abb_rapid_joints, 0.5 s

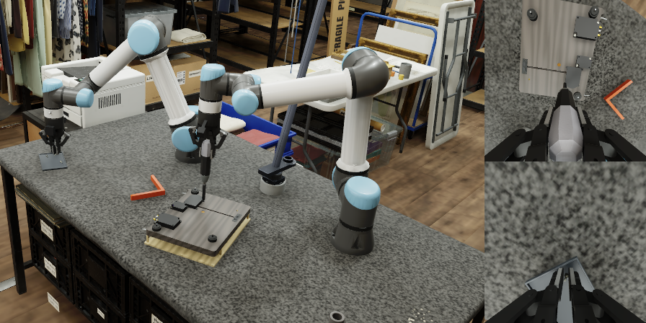R joints -50 25 110 136 90 -90, 519 -764 32, 2 -1 -100, -63 77 -2, 10. L joints 44 5 98 104 91 74, 347 -37 257, 2 1 -100, 50 -87 0, 32. Camera 1482 1122 1032, -67 -59 -44, -69 72 9
T_ROB_R: MoveAbsJ [-50.3,25.0,110.2,135.6,89.8,-89.7], vmax, fine, tool0;
T_ROB_R: g_MoveTo 9.9;
T_ROB_L: MoveAbsJ [43.9,5.2,98.1,104.0,90.7,73.8], vmax, fine, tool0;
T_ROB_L: g_MoveTo 32.2;

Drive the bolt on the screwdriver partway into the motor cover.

T_ROB_R: MoveAbsJ [-50.4,25.5,110.2,135.7,89.9,-89.7], vmax, fine, tool0;
T_ROB_R: g_MoveTo 9.5;
T_ROB_L: MoveAbsJ [43.8,5.3,98.0,103.8,90.6,73.8], vmax, fine, tool0;
T_ROB_L: g_MoveTo 22.4;
